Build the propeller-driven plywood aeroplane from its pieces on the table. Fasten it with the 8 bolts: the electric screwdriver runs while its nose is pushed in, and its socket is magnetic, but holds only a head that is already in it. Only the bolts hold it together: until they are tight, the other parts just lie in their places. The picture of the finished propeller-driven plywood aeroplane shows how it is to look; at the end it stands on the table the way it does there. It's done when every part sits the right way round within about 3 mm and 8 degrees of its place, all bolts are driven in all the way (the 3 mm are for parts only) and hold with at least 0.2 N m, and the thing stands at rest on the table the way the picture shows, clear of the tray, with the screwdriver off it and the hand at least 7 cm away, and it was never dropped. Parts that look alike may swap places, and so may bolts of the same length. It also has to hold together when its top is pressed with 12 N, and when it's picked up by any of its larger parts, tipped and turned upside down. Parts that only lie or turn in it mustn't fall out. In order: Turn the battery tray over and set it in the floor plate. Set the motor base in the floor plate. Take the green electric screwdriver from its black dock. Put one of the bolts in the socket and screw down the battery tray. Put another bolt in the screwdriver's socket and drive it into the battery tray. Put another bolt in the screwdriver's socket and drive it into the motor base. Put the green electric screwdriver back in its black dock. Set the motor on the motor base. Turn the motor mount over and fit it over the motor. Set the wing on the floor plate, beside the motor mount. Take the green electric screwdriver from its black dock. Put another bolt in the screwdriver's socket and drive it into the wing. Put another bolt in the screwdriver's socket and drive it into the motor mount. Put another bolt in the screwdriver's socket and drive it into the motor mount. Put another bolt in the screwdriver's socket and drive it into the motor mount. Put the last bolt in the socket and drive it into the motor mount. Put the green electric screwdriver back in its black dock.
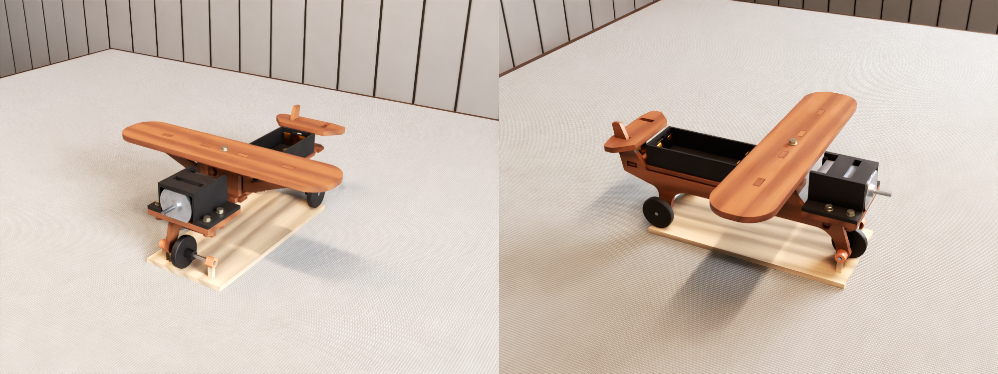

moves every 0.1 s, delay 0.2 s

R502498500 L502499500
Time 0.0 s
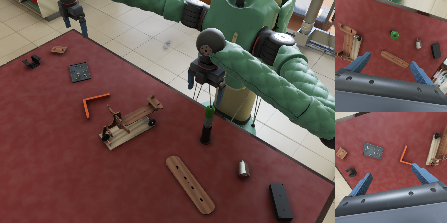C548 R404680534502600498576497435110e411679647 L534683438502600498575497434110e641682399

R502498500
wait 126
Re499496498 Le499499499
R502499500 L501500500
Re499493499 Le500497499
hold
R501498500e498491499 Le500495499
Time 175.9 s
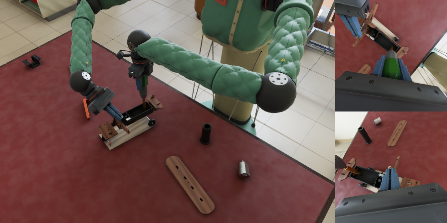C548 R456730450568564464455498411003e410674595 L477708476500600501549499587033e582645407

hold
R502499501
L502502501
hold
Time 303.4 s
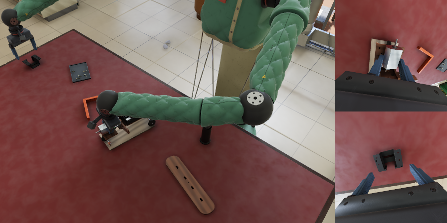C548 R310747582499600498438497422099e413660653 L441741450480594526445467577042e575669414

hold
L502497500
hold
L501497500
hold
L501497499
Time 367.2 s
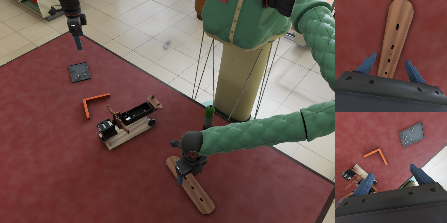C548 R406689528500600502484498599099e411637655 L524752394502600501585497552080e642648398

L502519498
L501517499
L501514500
L501507501
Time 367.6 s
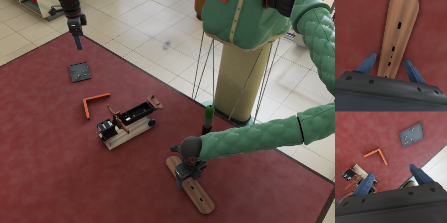C548 R406689528500600502484498599099e411637655 L524759394502600501585497552080e640652399

L501503501
hold
hold
L501499500500500500472
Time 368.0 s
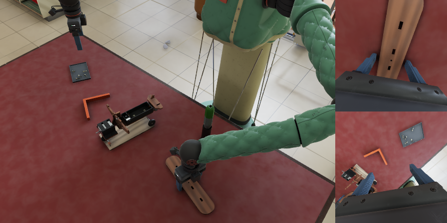C548 R406689528500600502484498599099e411637655 L524763394502600501585497552080e639654399

hold
hold
hold
hold
hold
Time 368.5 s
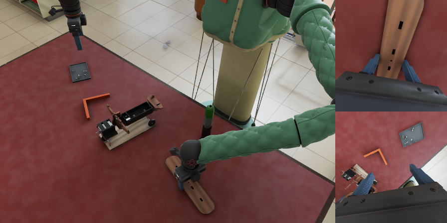C548 R406689528500600502484498599099e411637655 L524763394502600501585497552062e639654399

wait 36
L502496501
L501493501
L499487502
L495479505
L488474510e486491498
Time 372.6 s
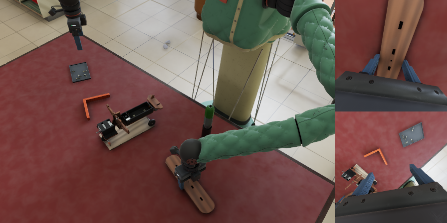C548 R406689528500600502484498599099e411637655 L524761394502600501585497552062e639654399

L481473515
L477473519
L474472523500499500500
L475474524
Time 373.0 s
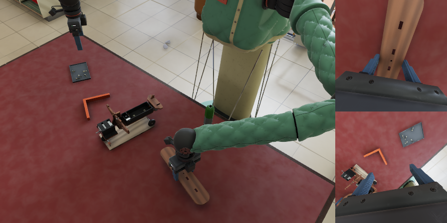C548 R406690528500600502484498599099e411638655 L517750399502600501585498552062e636650398

L474474524e470492501
L474474525500499500500
L474474526
L474477526
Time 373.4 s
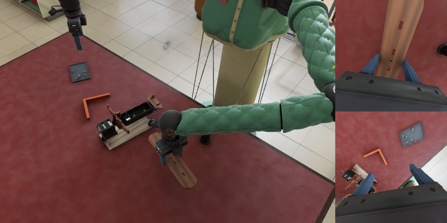C548 R406689528500600502484498599099e411637655 L505739409502600501585497553062e626645398

L473476525500499501500
L474480525e467494504
L473483527
L472488526500499500500
